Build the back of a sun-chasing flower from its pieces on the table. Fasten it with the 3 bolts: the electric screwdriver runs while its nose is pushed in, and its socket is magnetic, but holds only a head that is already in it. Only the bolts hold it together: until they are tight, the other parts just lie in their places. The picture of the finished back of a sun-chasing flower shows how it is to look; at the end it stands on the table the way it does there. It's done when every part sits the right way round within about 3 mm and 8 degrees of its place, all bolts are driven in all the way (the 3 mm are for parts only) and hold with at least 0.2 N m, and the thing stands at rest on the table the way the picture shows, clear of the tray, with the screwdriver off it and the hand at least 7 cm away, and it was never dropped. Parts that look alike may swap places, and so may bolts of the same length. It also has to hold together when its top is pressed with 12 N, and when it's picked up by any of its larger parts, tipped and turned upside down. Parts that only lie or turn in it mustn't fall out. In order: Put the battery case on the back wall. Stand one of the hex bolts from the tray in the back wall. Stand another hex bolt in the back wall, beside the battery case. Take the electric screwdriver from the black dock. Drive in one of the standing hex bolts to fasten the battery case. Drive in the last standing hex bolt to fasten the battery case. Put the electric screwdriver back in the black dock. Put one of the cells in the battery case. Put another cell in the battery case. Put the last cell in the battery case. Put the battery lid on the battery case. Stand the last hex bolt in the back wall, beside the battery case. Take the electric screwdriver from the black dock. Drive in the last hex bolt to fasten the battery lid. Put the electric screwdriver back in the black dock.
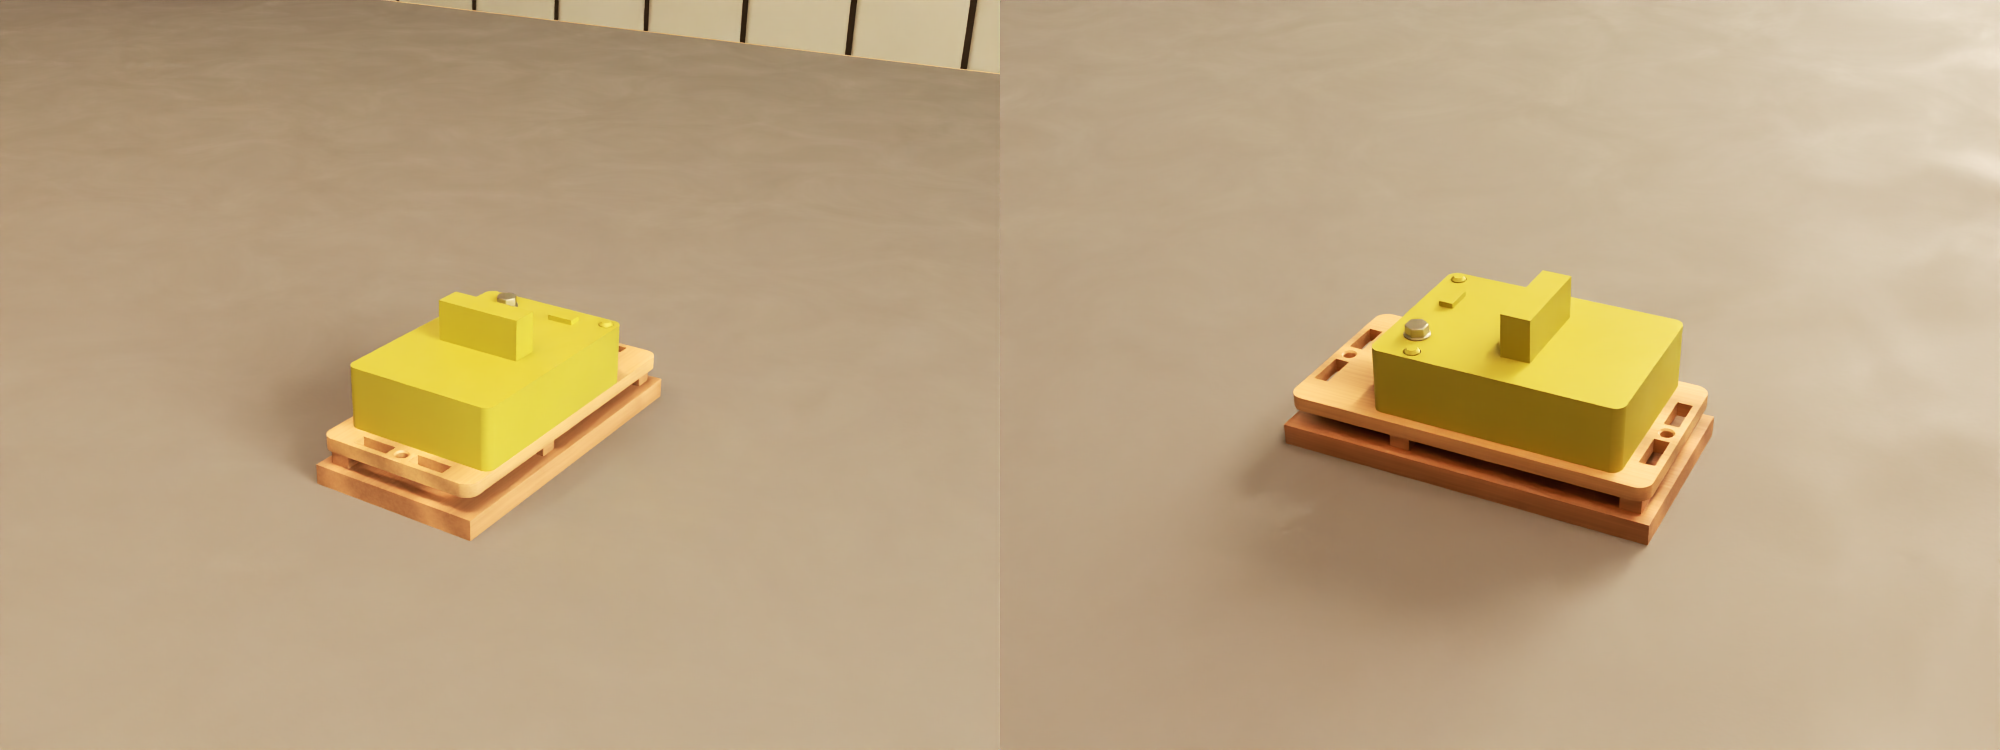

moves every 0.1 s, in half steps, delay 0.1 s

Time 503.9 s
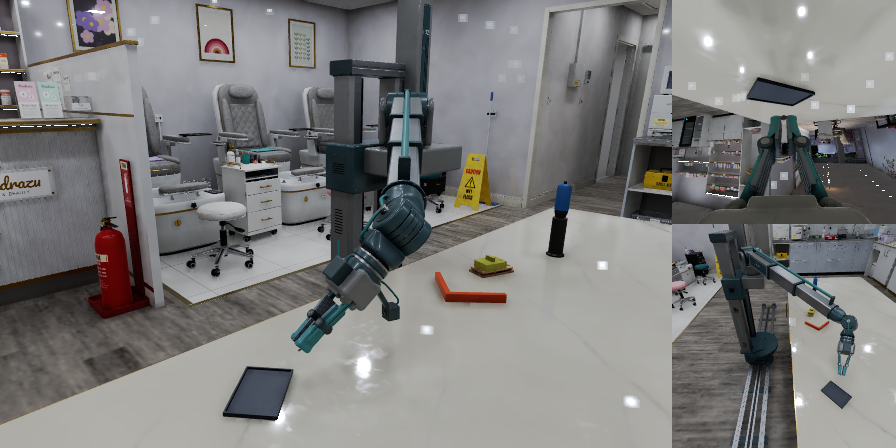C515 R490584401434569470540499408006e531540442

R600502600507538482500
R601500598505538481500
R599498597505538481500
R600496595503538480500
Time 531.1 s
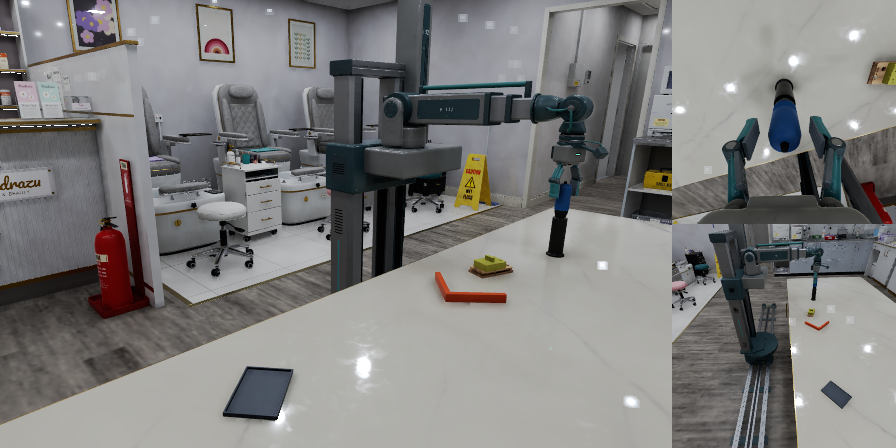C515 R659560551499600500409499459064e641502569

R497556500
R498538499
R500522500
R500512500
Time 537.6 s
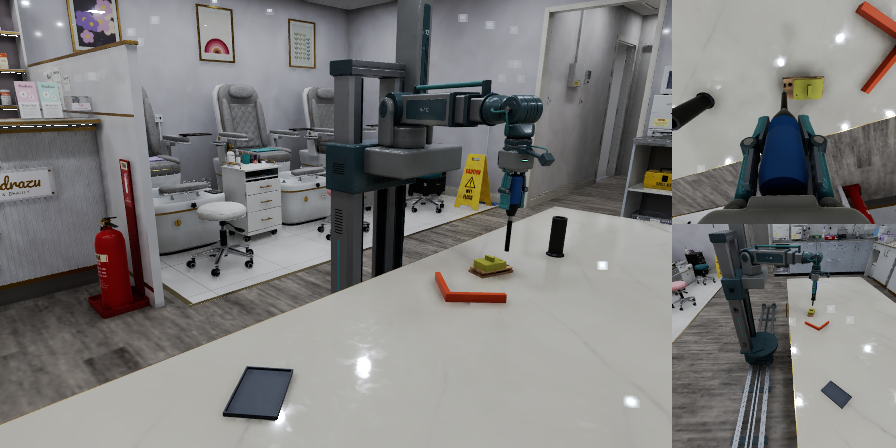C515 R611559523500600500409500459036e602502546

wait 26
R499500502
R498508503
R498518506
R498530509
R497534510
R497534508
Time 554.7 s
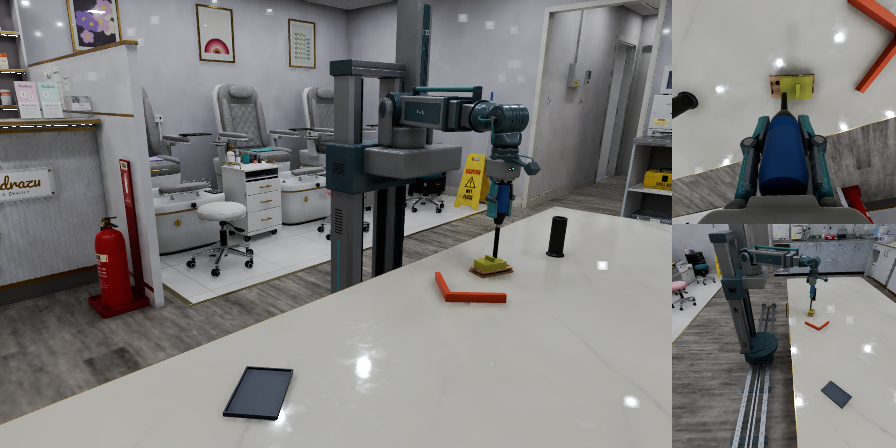C515 R603563522501600500409501459036e594506545

R472496488512500476500
R467500484512500472500
R464502484514500470500
R465504483514500470500
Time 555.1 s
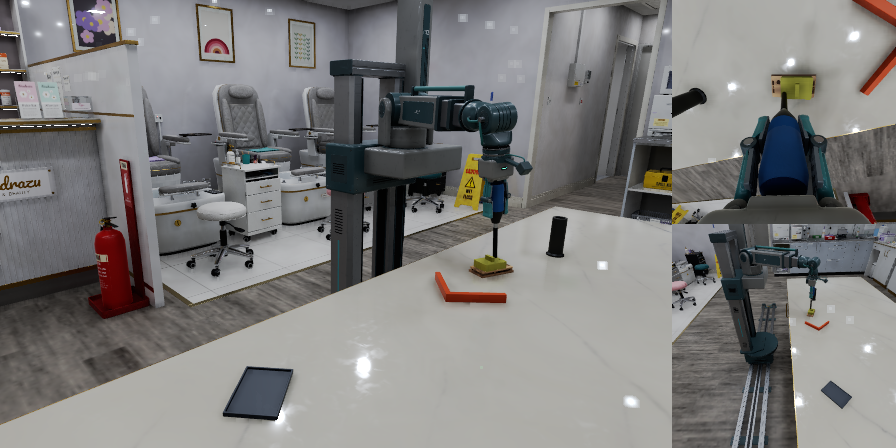C515 R600563520512599505410513459036e587506542

R465508483514500470500
R467510484514500470500
R467514484514500470500
R467516484514500470500
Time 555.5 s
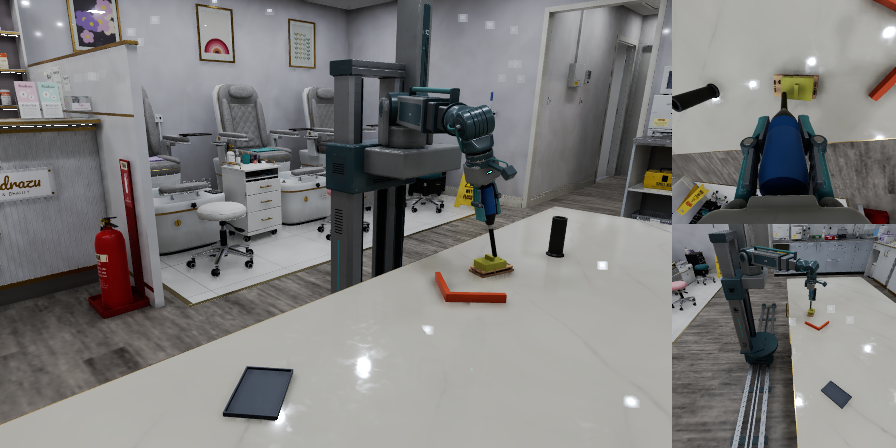C515 R595564518529595513414531461036e575509535

R468516485512500472500
R470516486511500473500
R476510488509500479500
R483506492507500485500
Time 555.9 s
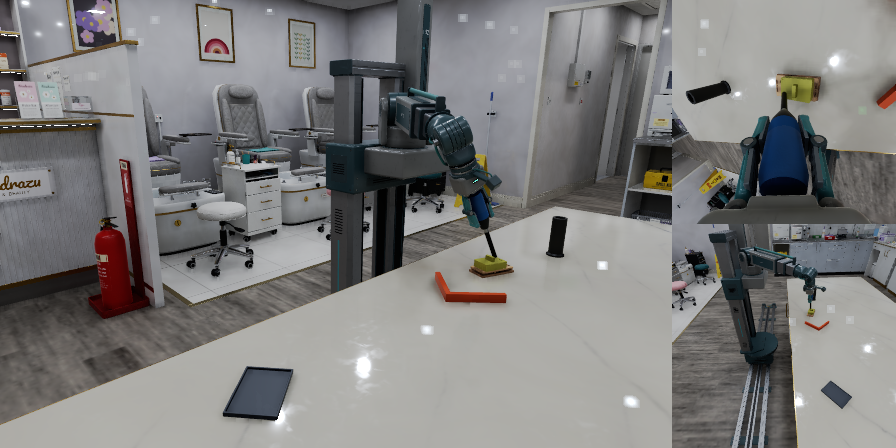C515 R590566515543588520420548464036e564514529

R492498497
R498492499
R500488500
R499488502
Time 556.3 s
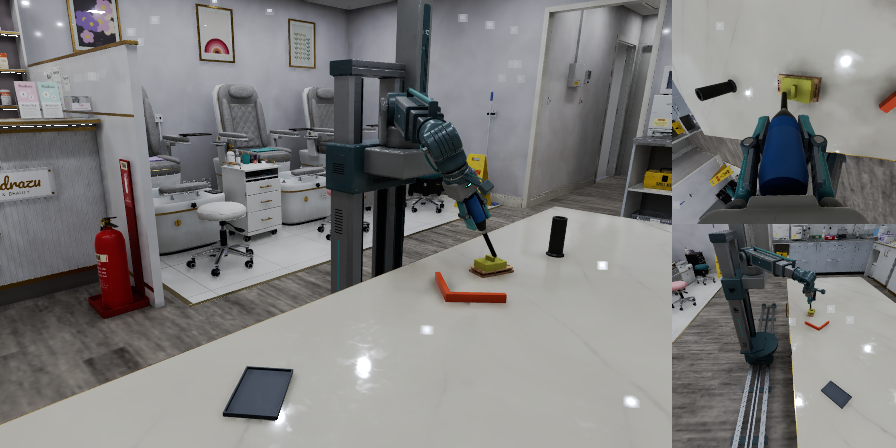C515 R588567514549584522423554465036e560516527

hold
hold
hold
R500498500
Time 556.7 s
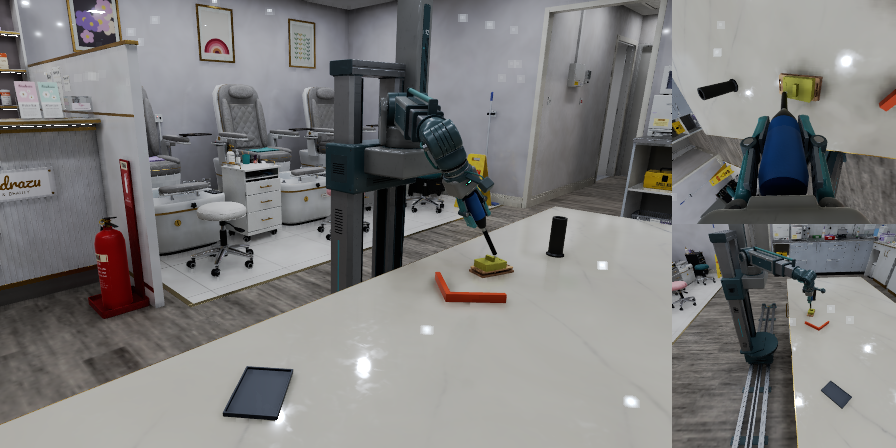C515 R588566515549584522423554465036e560515527

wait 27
R503496502499500502500
R508492503497500508500
R517486508492500517500
R524480512488500524500
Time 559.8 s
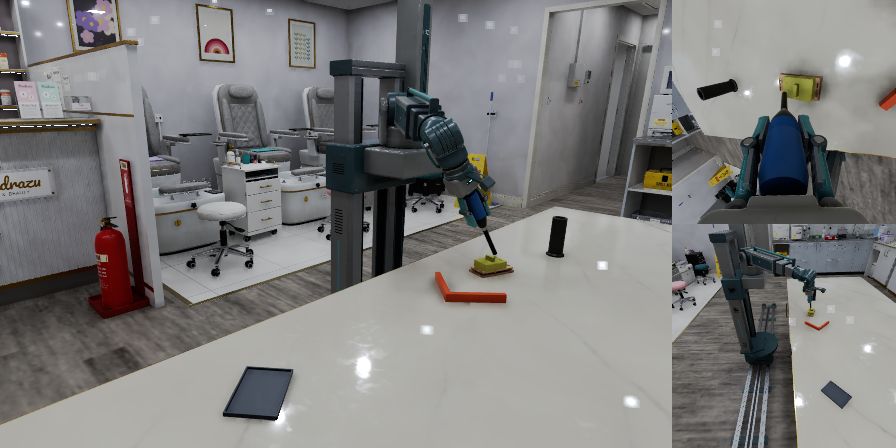C515 R588565515547585522422552465036e561515528

R533474516484500533500
R542468521482500539500
R551468526480500541500
R559466529482500539500
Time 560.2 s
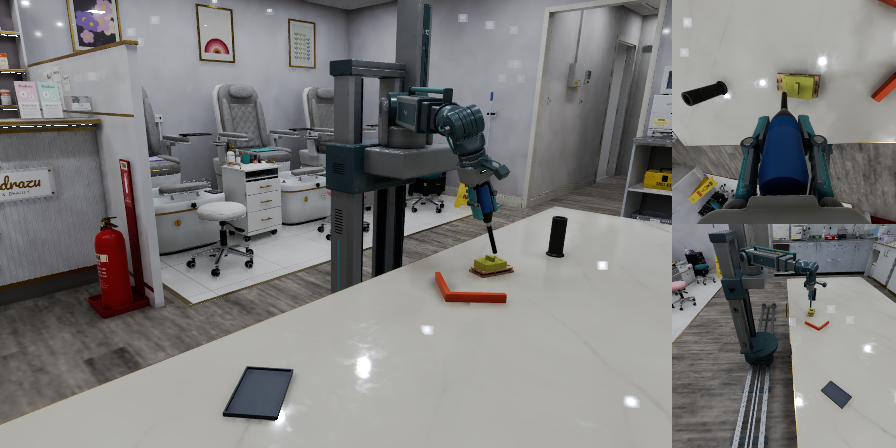C515 R594561517531594514415534461036e571508533

R571462536484502533500
R583456540487502526500
R597448549491500518500
R606442556494500513500
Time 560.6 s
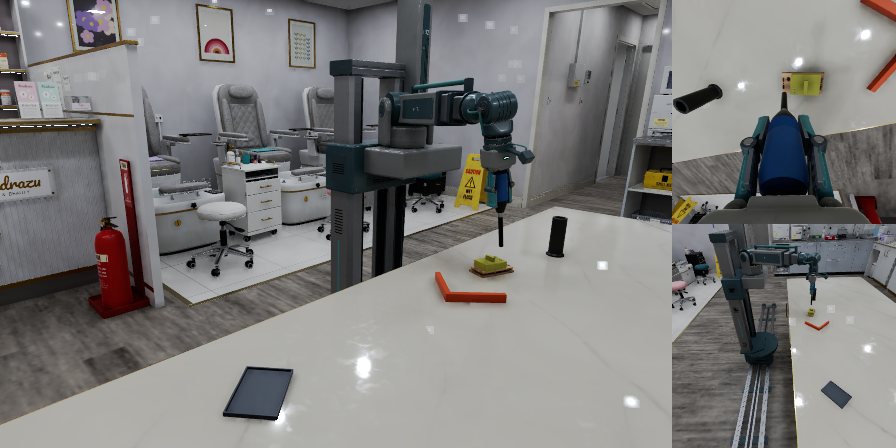C515 R605555523514599506410515460036e588501543

R611440560495500509500
R615440561497500508500
R618440561498500506500
R619438562498500506500
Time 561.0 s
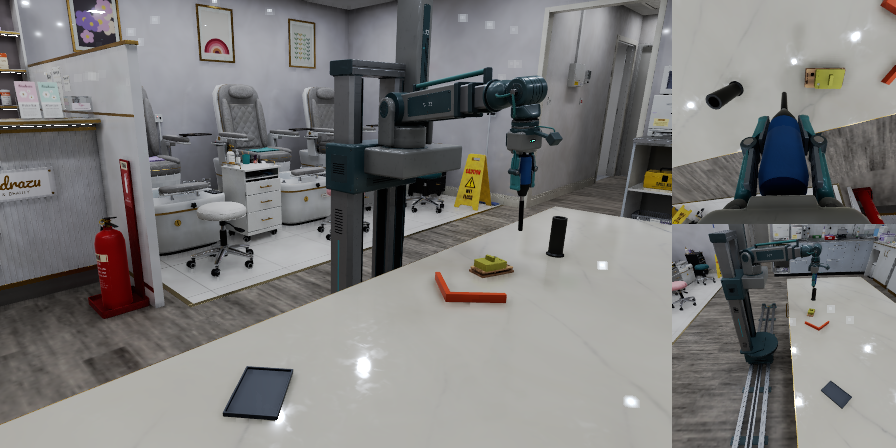C515 R625545533507600503409508459036e609492554

R619438562498500506500
R618442563498500506500
R617458562498500506500
R612478558498500506500
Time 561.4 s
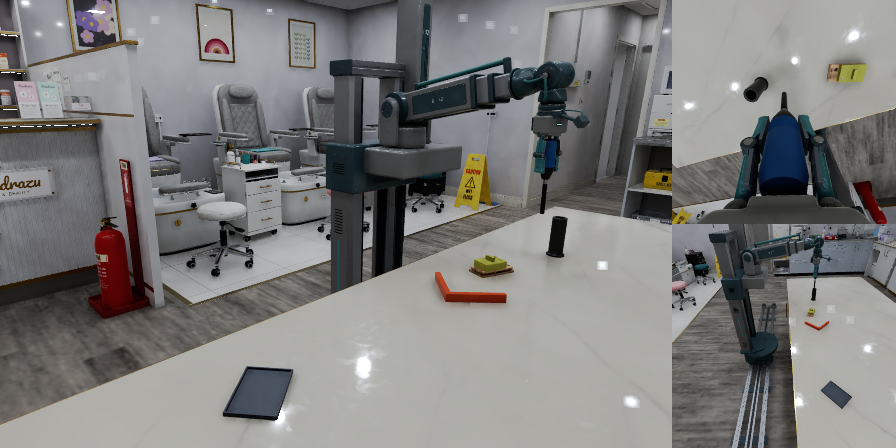C515 R641537542504600502409504459036e622486560

R597504552498500506500
R579530542
R552552528
R530568516
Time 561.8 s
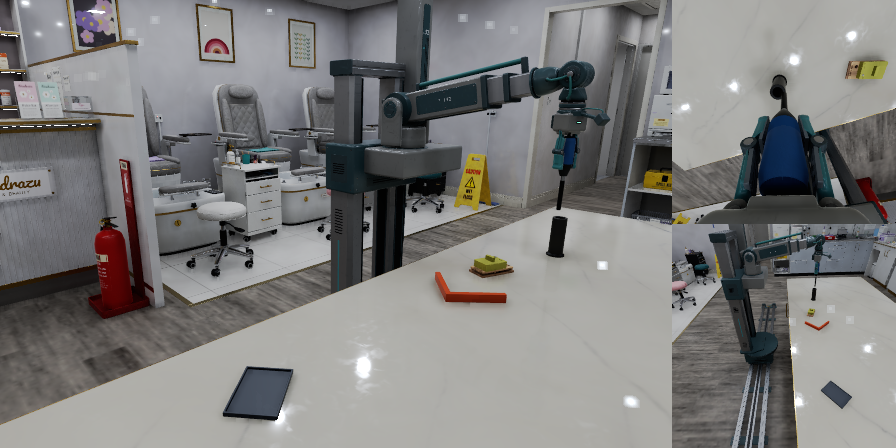C515 R656538549500600500409500459036e637485566

R514582508
R503590505
R502594504
R500592503
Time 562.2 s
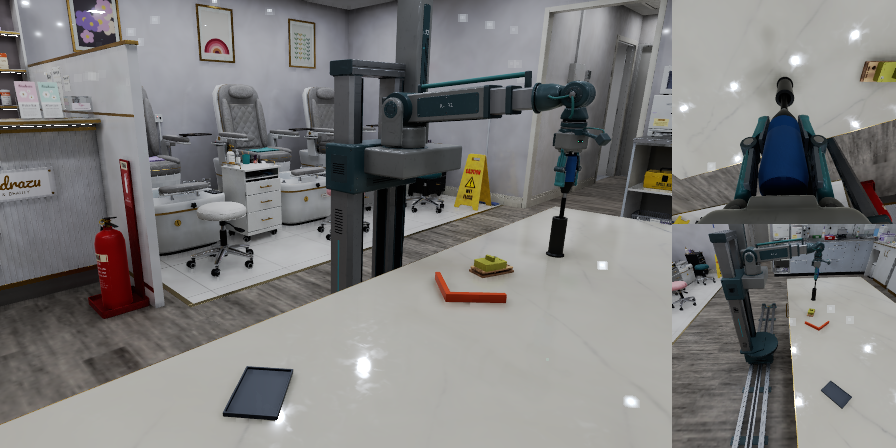C515 R659551551500600501409501459036e640495568

R500582503
R498570503
R498552503
R497536500
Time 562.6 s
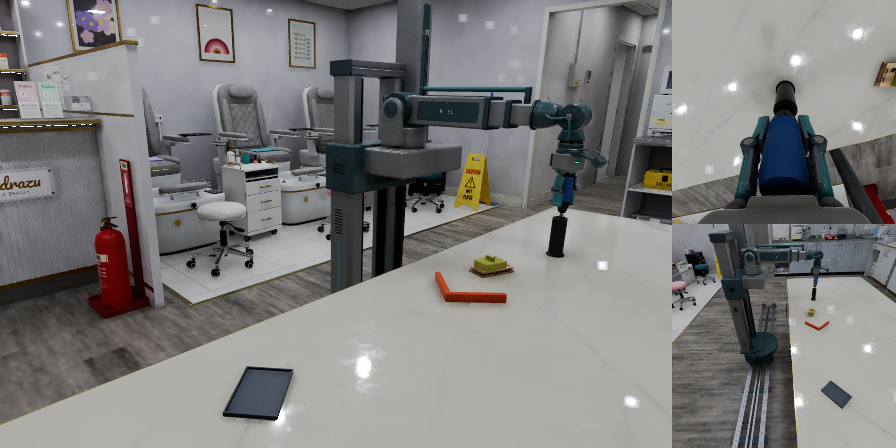C515 R659565551500600501409501459036e640506568

R497524500
R498514499
R500510500
hold
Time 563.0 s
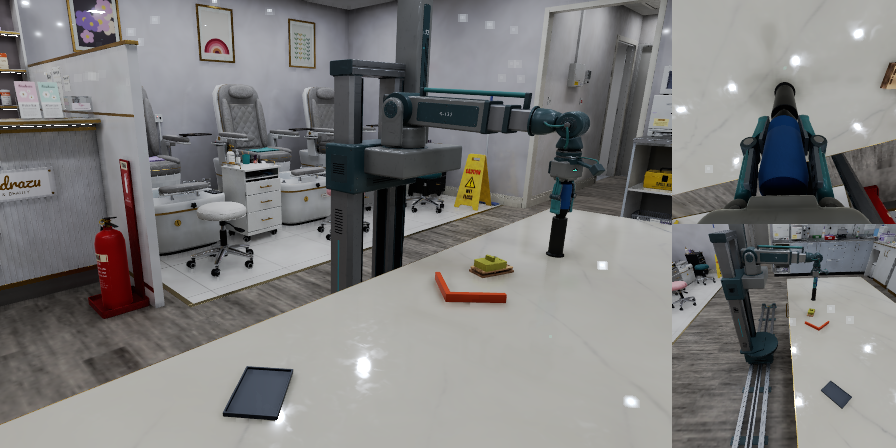C515 R659569551501600501409501459036e640510569

R500502500499500502500
hold
hold
hold
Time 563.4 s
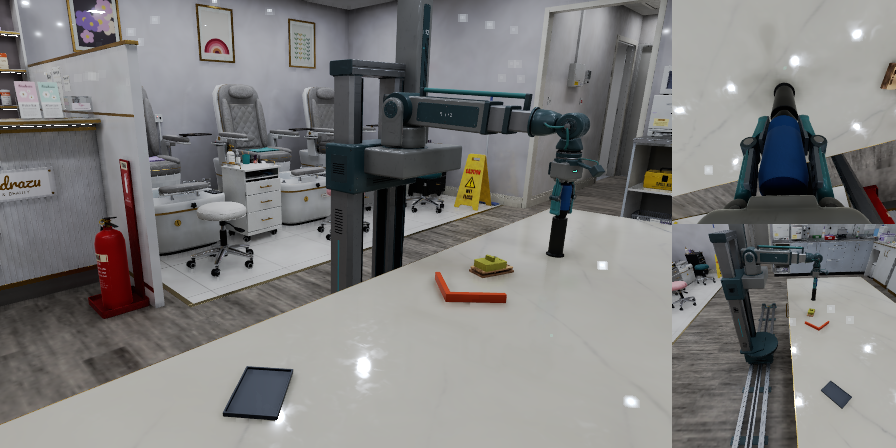C515 R659569551500600500409500459036e640511569

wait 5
R500500500500500500526
hold
hold
R500500500
hold
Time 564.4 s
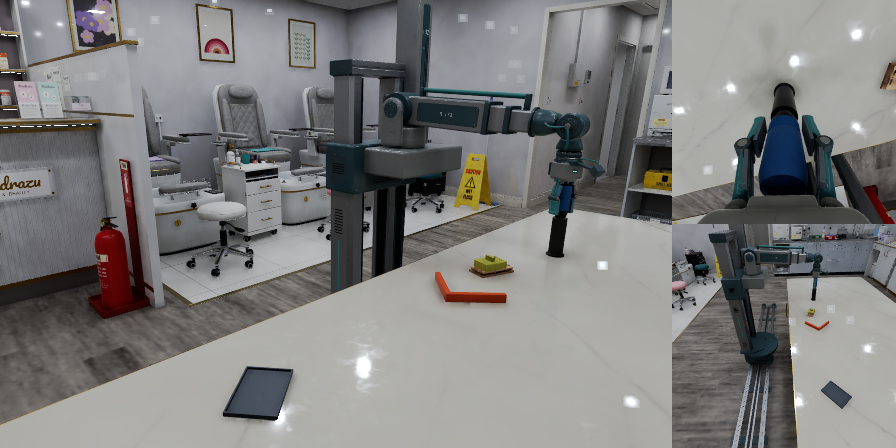C515 R659569551500600500409500459053e640511569

hold
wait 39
R500494500
R500486500
R500468500
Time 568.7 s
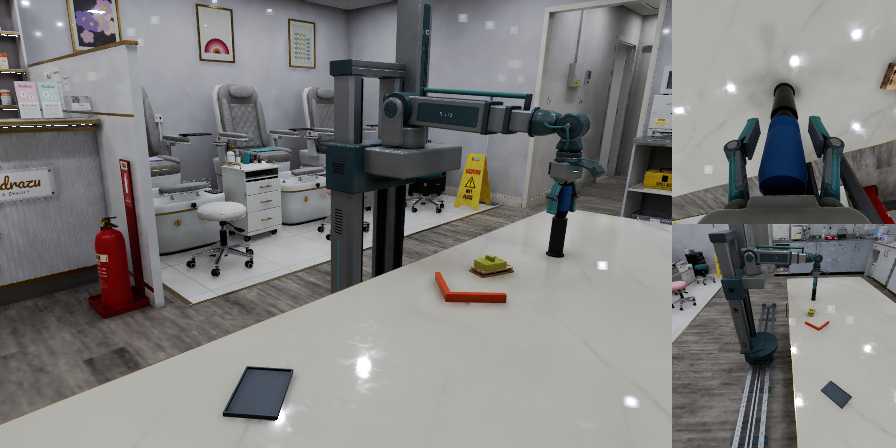C515 R659569551500600500409500459062e640511569

R500450500
R499428502
R499410502
R500400500
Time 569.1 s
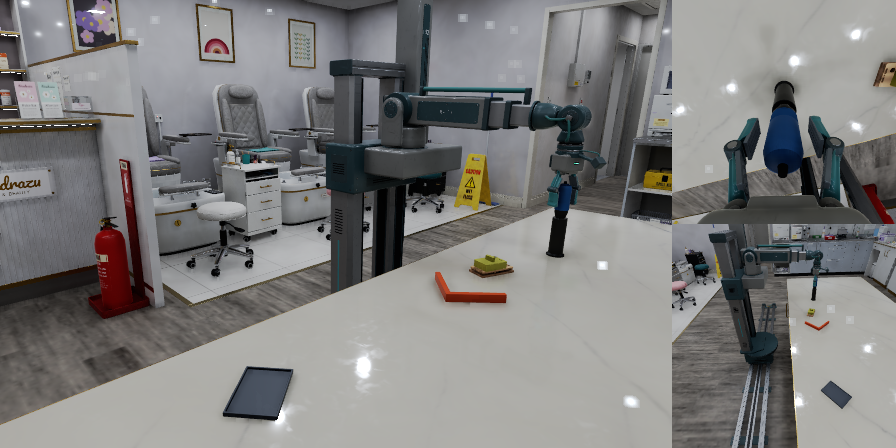C515 R658561551500600500409500459062e640502569

R500396500
R501404498
R500414500
R500432500
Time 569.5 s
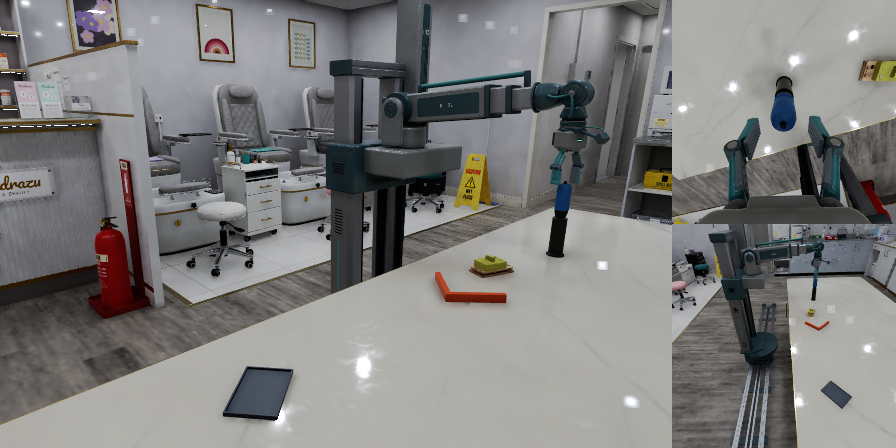C515 R658545551500600500409500459062e640490569

R500450500
R501470498
hold
R501494498
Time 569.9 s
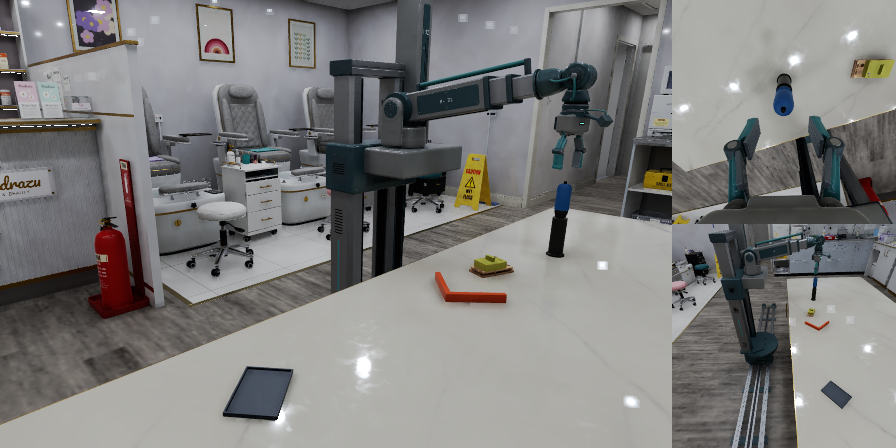C515 R658537551500600500409500459062e641485568

hold
hold
hold
hold
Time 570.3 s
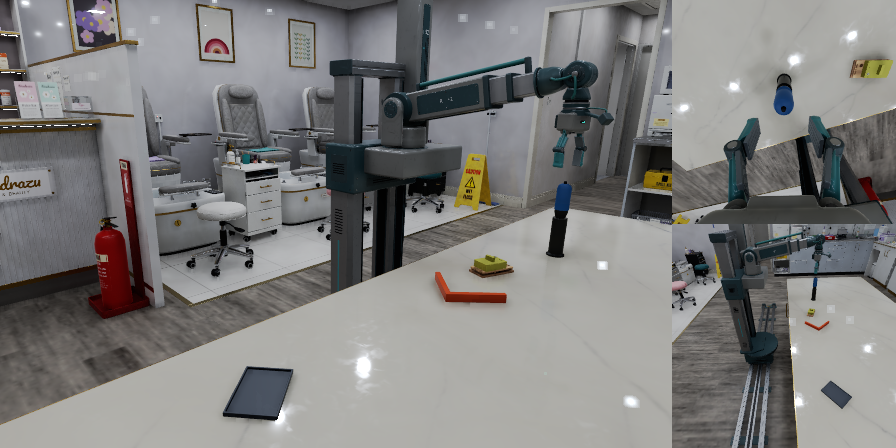C515 R659537551500600500409500459062e641485568

hold
hold
hold
hold
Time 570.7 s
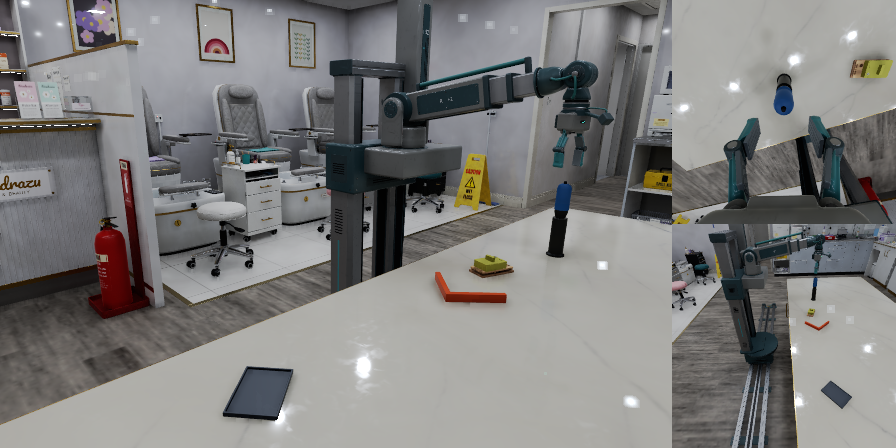C515 R659537551500600500409500459062e641484568

hold
hold
hold
hold
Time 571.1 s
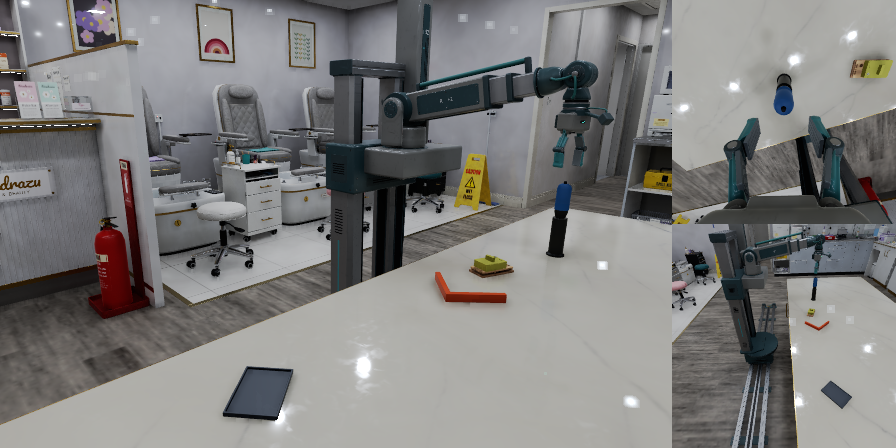C515 R659537551500600500409500459062e641484568

done
